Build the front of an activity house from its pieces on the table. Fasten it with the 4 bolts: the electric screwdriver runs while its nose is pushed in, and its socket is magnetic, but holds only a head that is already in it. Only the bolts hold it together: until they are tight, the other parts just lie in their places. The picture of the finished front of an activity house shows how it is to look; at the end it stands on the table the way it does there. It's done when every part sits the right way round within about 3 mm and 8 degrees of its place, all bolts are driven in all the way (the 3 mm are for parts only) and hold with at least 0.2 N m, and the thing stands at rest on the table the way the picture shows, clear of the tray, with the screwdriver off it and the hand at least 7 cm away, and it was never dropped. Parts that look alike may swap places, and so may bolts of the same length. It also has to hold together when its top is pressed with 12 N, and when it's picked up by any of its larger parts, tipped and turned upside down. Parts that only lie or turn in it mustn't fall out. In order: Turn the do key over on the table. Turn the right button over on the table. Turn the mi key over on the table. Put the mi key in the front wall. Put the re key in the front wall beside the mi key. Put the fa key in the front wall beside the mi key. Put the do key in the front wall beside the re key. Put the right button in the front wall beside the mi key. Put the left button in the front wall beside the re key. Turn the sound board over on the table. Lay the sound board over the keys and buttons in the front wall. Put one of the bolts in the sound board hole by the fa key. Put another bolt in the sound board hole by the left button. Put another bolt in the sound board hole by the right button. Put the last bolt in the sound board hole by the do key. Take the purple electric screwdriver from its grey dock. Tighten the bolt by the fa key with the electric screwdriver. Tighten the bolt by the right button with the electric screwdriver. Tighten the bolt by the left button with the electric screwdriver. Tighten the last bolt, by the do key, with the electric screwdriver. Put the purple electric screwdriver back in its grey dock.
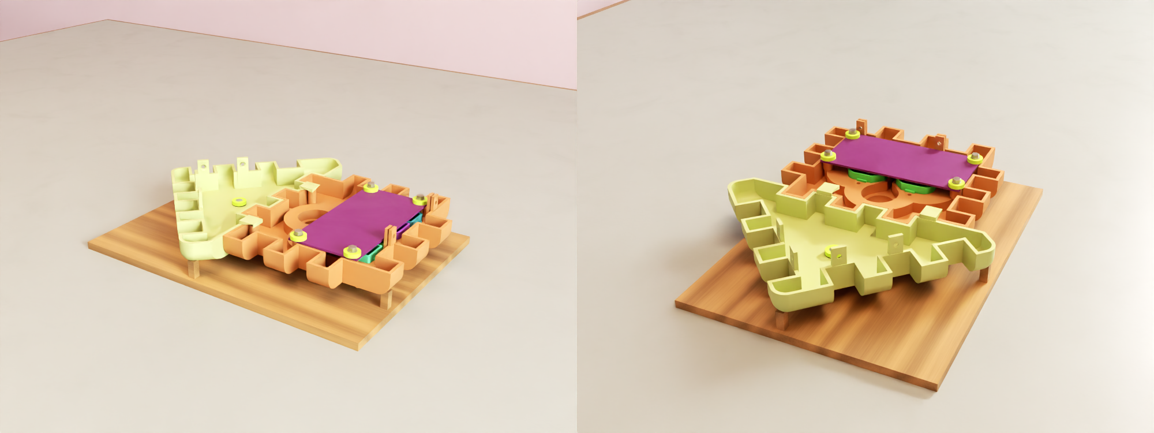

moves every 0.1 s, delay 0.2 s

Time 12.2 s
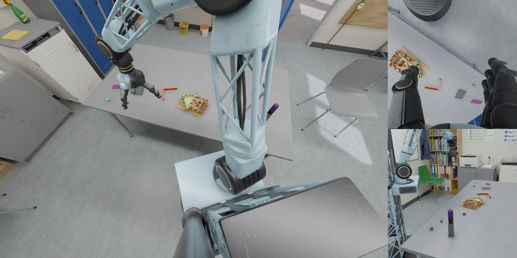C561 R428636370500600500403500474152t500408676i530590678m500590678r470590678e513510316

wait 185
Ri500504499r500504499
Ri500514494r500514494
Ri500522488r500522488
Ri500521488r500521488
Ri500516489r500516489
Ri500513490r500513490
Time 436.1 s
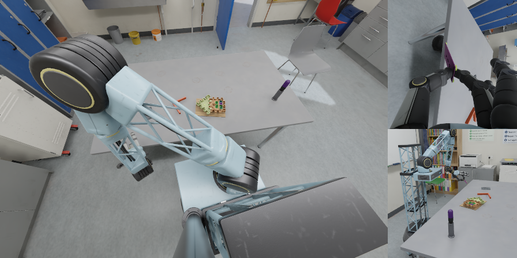C561 R401702321451558565489422561000t500490674i530594676m500507677r470594676e443548299

R498511498516525500500t500509496
R497512498516526498500
R497511498517526496500
R497511499517526494500m500480489
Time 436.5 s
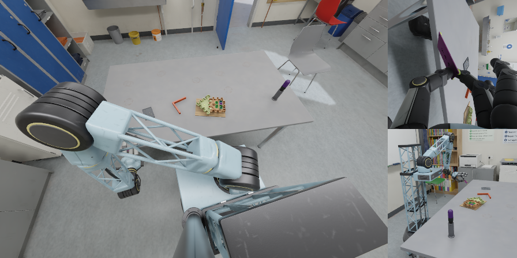C561 R400705321479541589508410544000t500491673i530594676m500507678r470594676e430565286

R497512499517525493500
R498512500517523491500
R499512500516522490500
R500513504513518491500e487552486
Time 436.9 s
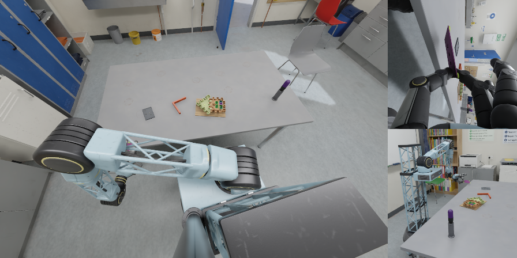C561 R400709321517519597510402517000t500491673i530594676m500506677r470594676e420588279

R501514507510513493500e491542481
R504513510506508495500e495530482
R506514513503503498500m500480490
R505514512
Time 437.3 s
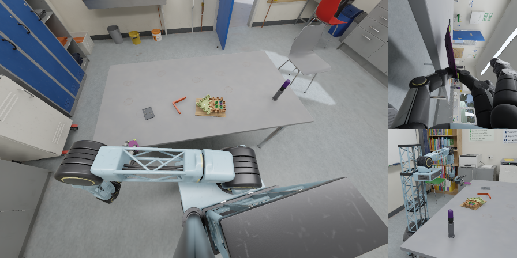C561 R401714323538502592501400501000t500491673i530594676m500506677r470594676e416605272

R503512508e498510500
R501509504
R501506501
R501504500
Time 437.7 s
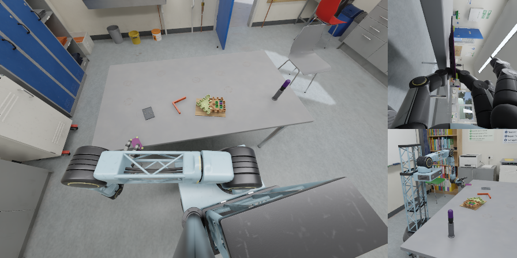C561 R402720327539500592500400500000t500490674i530594676m500506677r470594676e415611272

hold
hold
hold
hold
hold
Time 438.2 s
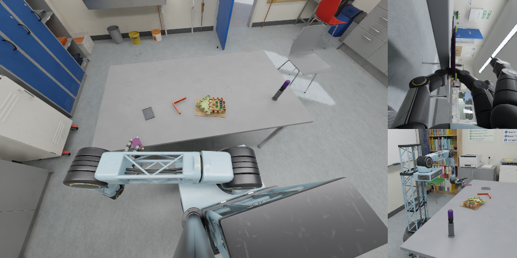C561 R403720327538500592501400500000t500490674i530594676m500506677r470594676e415612272

R500500500
R500501501
R500503501
R500503501
R500503500
R500503500m500480489
